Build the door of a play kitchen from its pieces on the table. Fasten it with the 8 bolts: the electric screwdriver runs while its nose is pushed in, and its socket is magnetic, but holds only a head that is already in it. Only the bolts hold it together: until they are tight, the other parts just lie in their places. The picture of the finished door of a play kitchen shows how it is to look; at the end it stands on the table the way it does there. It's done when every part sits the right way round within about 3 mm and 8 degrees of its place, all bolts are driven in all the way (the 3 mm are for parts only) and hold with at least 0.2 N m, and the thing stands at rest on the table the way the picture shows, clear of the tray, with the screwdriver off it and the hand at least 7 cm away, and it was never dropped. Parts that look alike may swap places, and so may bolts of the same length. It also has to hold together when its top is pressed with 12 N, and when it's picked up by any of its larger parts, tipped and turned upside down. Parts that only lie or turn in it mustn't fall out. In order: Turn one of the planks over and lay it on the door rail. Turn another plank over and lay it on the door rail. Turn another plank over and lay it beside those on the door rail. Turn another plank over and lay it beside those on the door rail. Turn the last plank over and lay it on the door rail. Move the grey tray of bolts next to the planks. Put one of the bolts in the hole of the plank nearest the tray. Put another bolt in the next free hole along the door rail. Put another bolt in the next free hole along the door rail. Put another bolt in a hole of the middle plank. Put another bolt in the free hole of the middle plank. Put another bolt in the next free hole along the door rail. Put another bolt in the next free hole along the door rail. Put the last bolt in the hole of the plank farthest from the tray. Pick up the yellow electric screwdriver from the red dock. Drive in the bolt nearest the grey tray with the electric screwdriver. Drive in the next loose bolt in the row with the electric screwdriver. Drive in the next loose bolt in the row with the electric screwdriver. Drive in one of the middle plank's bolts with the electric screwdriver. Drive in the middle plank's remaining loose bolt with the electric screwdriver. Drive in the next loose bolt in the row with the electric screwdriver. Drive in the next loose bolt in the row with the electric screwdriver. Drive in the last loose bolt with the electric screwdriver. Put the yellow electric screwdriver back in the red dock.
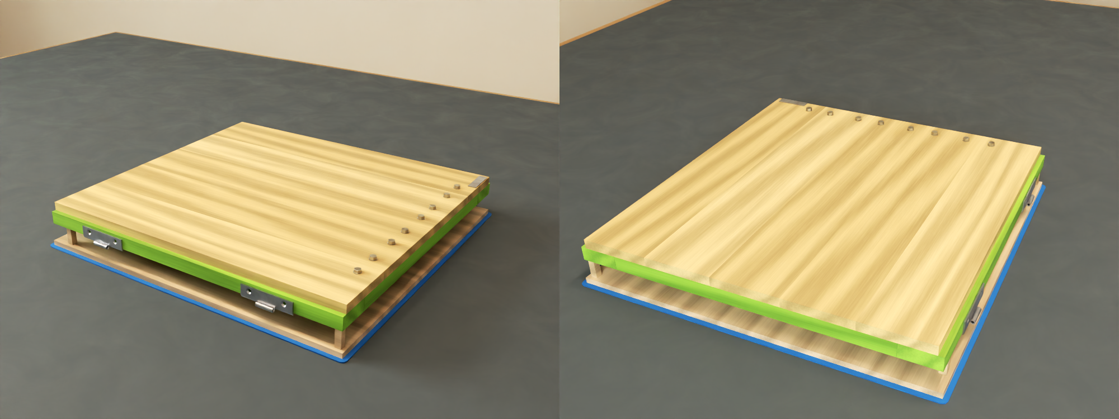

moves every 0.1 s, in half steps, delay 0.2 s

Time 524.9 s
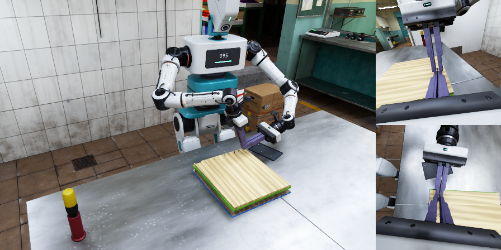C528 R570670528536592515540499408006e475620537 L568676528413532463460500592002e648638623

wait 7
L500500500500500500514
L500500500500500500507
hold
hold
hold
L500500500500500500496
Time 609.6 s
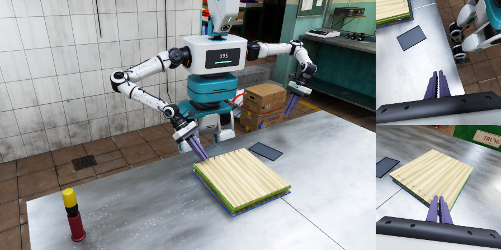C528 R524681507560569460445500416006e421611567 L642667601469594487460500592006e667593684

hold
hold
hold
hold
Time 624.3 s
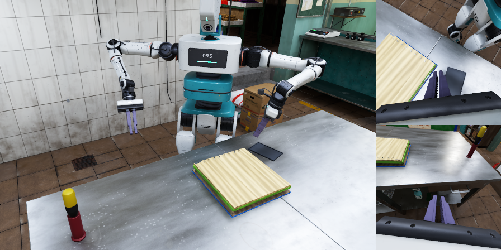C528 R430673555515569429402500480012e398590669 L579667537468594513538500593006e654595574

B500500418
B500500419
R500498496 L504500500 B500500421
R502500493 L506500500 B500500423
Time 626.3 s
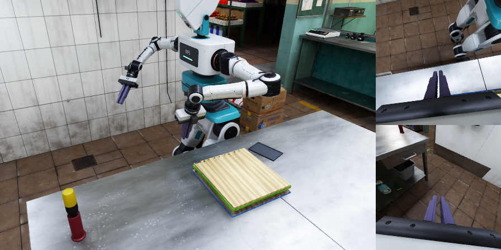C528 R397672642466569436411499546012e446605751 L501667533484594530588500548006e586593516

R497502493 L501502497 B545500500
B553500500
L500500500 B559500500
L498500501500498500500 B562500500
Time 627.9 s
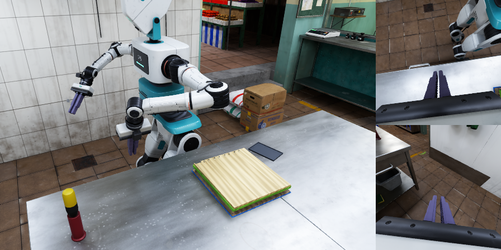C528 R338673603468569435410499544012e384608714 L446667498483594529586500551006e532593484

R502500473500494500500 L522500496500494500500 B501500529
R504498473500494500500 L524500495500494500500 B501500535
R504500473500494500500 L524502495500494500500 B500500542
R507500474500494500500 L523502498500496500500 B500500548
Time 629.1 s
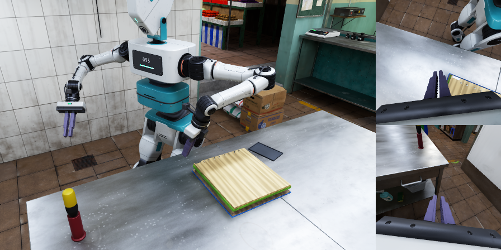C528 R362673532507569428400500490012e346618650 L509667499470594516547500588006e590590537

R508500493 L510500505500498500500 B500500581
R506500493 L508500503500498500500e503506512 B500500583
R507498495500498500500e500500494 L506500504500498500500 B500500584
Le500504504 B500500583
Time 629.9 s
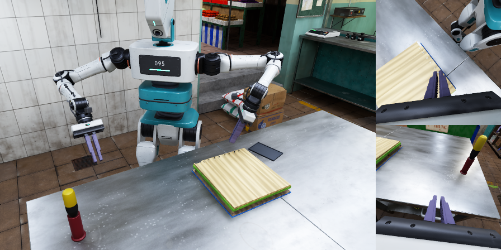C528 R417672486543569442419500441012e344619580 L560667532466594498496500600006e611589605

R493498503500502500500 L496498495 B500500577
R491500504 L495500493500502500500 B500500574
R490500502500502500500 L494502491 B500500570
R487500501500504500500 L494500491502504499500 B500500567
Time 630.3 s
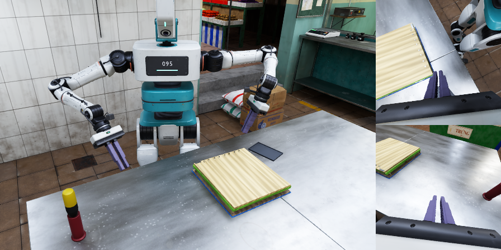C528 R447673476555570453435500424012e354619551 L576667554467594490472500596006e609590636

R484500502 L496500489 B500500563
R482500503500504500500 L495500487500504500500 B500500558
R481500501499504498500 L494500485 B500500552
R478500500499504498500 L493500481500504500500 B500500547
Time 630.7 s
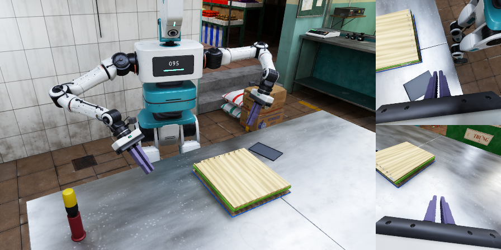C528 R472673473562570464450500413012e366617530 L585667573470594485456500590006e603591659

R476500499500504500500 L495500481500506500500 B500500541
R476502499501506502500 L495500481500506500500 B500500535
R476500499500506500500 L495500481500506500500 B500500529
R475500497500504500500 L496500478 B500500523
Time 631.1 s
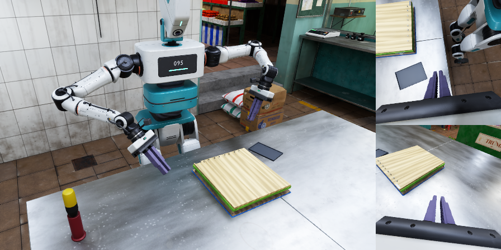C528 R486673473566569470459500409012e374615519 L588667584471594482447500585006e599592671

R473500498500506500500 L496500478500504500500 B500500516
R471500498500506500500 L495500476500506500500 B500500509
R471500498500506500500 L495500476500506500500e516498474
R475500497500506500500 L496500478500506500500
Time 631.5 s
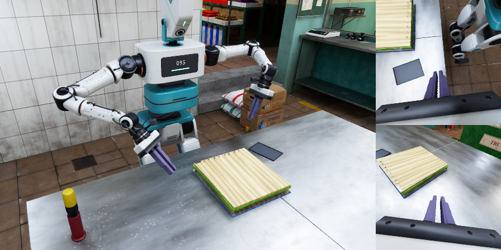C528 R489673474566569472461500408012e375611516 L589667587472594481445500583006e599593672

R482500498 L496500484
R488500498 L497500493499502498500
R496500500
hold
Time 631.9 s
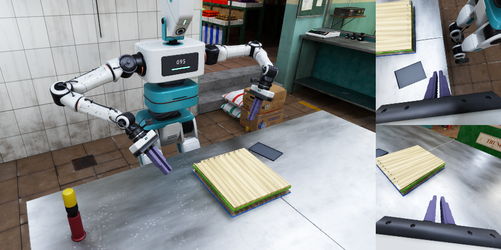C528 R485673473565569470458500409012e372607518 L588667583471594483448500585006e601593668

hold
hold
L499500498
hold
L500500500
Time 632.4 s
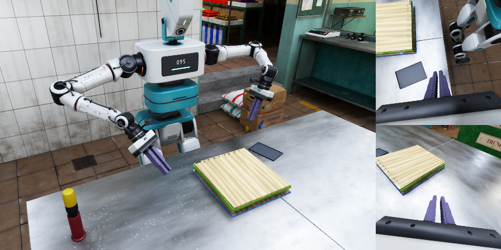C528 R484673473565569470458500409012e372607518 L588667583472594482448500585006e601593669

L501500502
hold
hold
R497490499
R491478495503504501540
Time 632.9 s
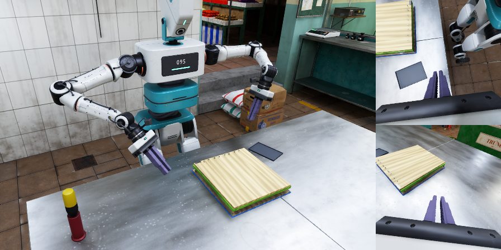C528 R484673473565569470458500409012e372607518 L588667583472594482448500585006e601593669

R477466481508510503540
R462460468511518506540
R444464456516524509540
R431468450519530510524
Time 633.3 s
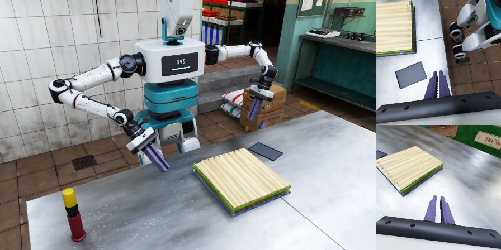C528 R481667470562572469453502412031e371603519 L588667583472594482448500585006e601593669

R427470445519532510500
R426470443517532510500
R428468442514534509500
R428468442514534509500
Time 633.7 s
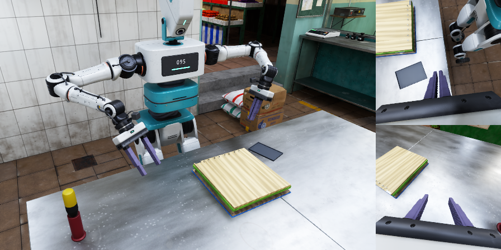C528 R468661461552579467437509423066e369599520 L588667583472594482448500585006e601593669

R428468442514534509500
R430468444513536510500
R429470446511536511500
R427470445511536511500
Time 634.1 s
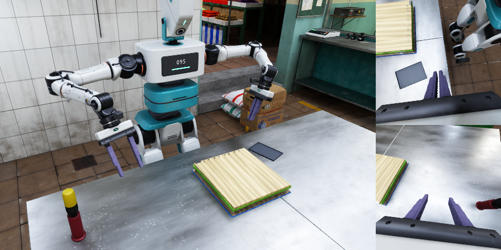C528 R450653447535587465417512446066e370598519 L588667583472594482448500585006e601593669

R427468445508536510500
R429466444506536510500
R428466442504538511500
R429470444504538509500
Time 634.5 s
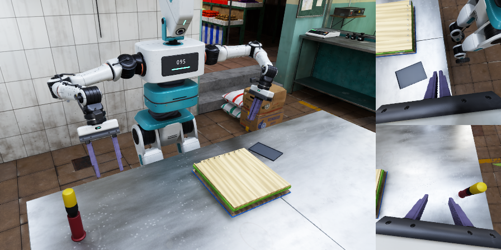C528 R434646435519591464405509471066e375601514 L588667583472594482448500585006e601593669

R427478447504538509500e532496472
R428484449502536510500
R445492459499526509500
R467500472498516507500
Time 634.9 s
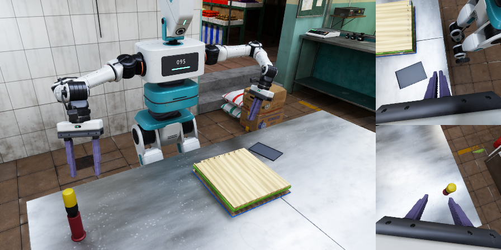C528 R418640423503594465400503500066e382601508 L588667583472594482448501585006e601592669

R485500484500508504500
R493500494499504503500
hold
hold
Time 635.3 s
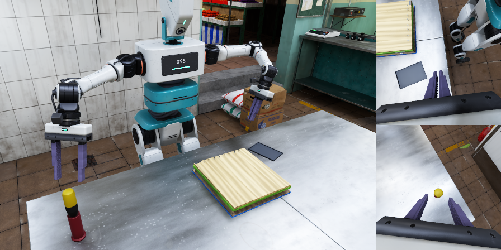C528 R411639418496594466401500511066e385601505 L588667583472594482448500585006e601592669

hold
hold
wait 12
R501504497
R500512496
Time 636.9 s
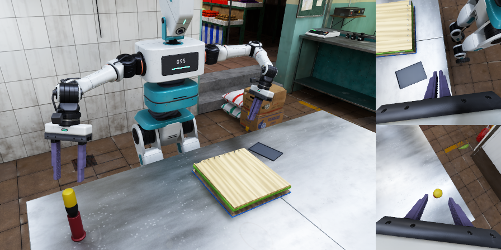C528 R411639418495594465401499511066e385601506 L588667583472594482448500585006e601592669

R499526492
R499542486
R499554481500498500500
R499558481
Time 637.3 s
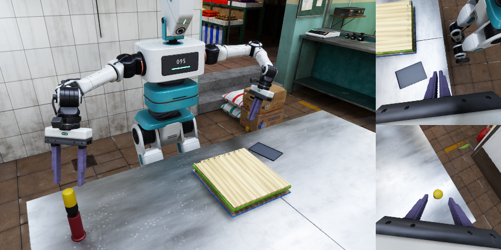C528 R411643417495594465401499511066e386602505 L588667583472594482448500585006e601592669

R499558481
R500554483
R499548486
R499538487
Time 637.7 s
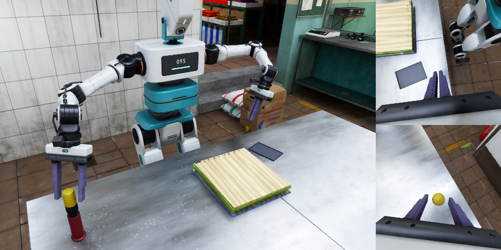C528 R411657412496594465401499510066e389606504 L588667583472594482448500585006e601592669

R500526489
R500516494
R499510496
hold
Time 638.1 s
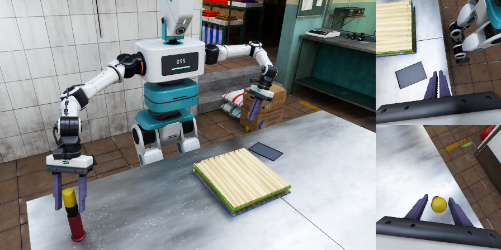C528 R411664410496594465401499510066e391609504 L588667583472594482448500585006e601592669

hold
R500498500499500498460
R500500500499500498460
R500500500500500500460
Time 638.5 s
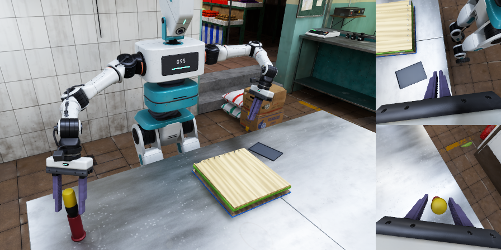C528 R411664410496594465401499510066e391609504 L588667583472594482448500585006e601592669

hold
R500500500500500500460
R500500500500500500490
R500500500500500500490
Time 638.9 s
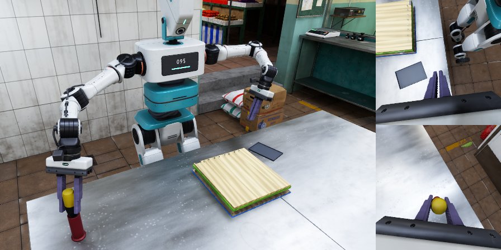C528 R411664410496594465401500510037e391609504 L588667583472594482448500585006e601592669

R500496500500500500490
R502490499
R500476500
R500460500
R500446500
R501438497
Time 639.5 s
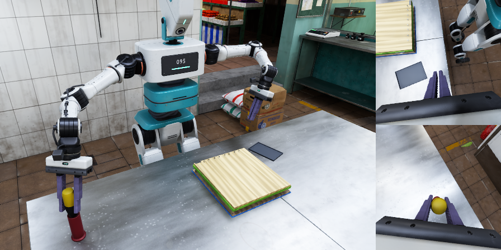C528 R411661410496594465401500510037e391607503 L588667583472594482448500585006e601592669

R502430499
R503424501
R500424500
R500430500e509468490
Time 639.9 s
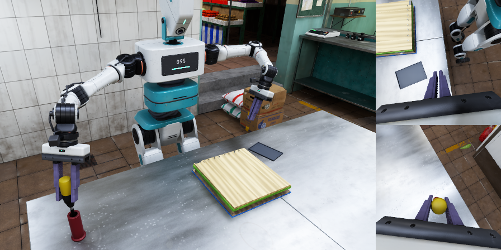C528 R411648409496594465401500510037e392603501 L588667583472594482448500585006e601592669

R500444500
R498460501
R500478500
hold
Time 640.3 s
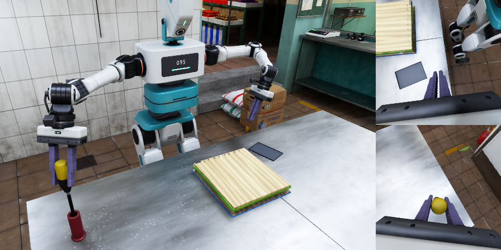C528 R411635409496594465401500510037e394598500 L588667583472594482448500585006e601594669

hold
hold
R501498502
hold
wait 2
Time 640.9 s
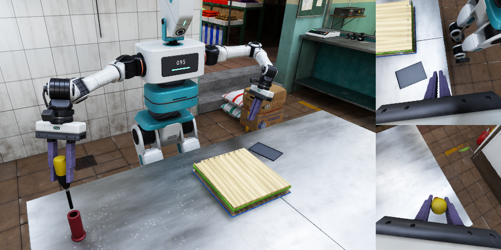C528 R411633409496594465401500510037e395597500 L588667583472594482448500585006e601593669

R503498503
R512496508500498500500
R524494518500494500500
R546496534500490500500
R562498549500486500500
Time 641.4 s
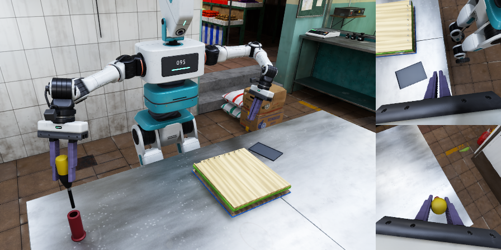C528 R414632411497594465400500508037e394598500 L588667583472594482448500585006e601593669

R572500558500482500500
R577500558502482499500
R577502560502482499500
R578502562502482499500
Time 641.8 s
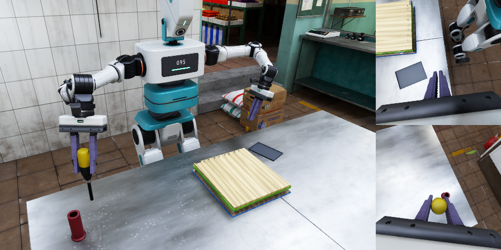C528 R429633422501593464400499496037e390601502 L588667583472594482448500585006e601593669

R579504563502482499500
R581504563502480499500e506504498
R577506560502480499500
R576502556502482499500
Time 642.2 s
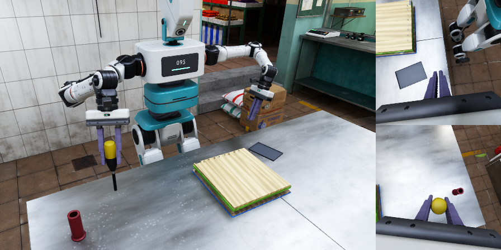C528 R446634436506593465402499482037e390603503 L588667583472594482448500585006e601593669

R578502557500482500500
R579504559500482500500
R578506562502482499500
R578504562501482497500
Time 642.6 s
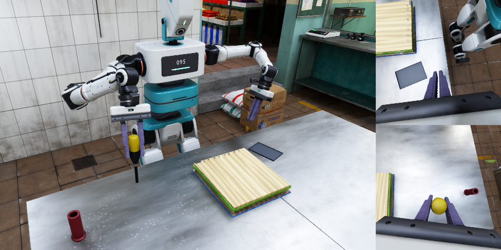C528 R461635447510593465405499470037e394604501 L588667583472594482448500585006e601593669

R578502562500482500500
R578502562500482500500e541492484
R581502563500482500500e541484484
R581504563502480499500
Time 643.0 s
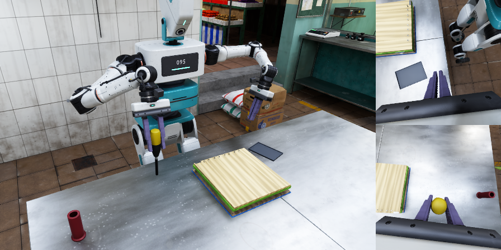C528 R478636460514593467409499458037e402607497 L588667583472594482448500585006e601593669

R580506561502480499500e554494483
R579504559499482498500e552486486
R577502560499482498500
R577502560502482499500
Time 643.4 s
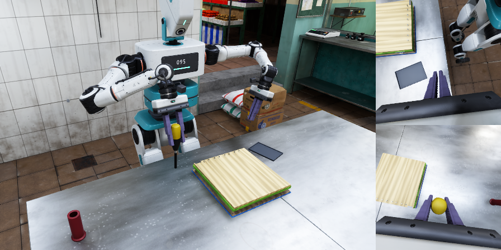C528 R496638473519593470416499445037e413605494 L588667583472594482448500585006e601593669

R577504558502482499500
R577502558500482500500
R575504561500482500500
R575506561499482498500e567498506
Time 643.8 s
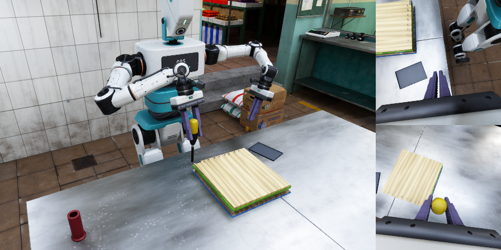C528 R515639488523594473426499433037e432605492 L588667583472594482448500585006e601593669

R575506559499482498500
R575504561499480498500
R574504563500480500500
R576502562500482500500
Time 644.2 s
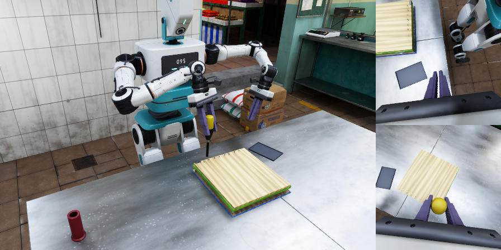C528 R532641501527593477436499423037e448604494 L588667583472594482448500585006e601592668

R577502560501482497500
R577504558501482497500
R575504559500482500500e566488532
R577500560500482500500
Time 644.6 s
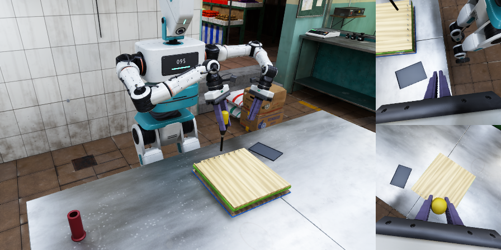C528 R547642513530594480446500416037e460604498 L588667583472594482448500585006e601592668

R574502557499482498500
R565508552499484498500
R548516539501488497500
R531522524
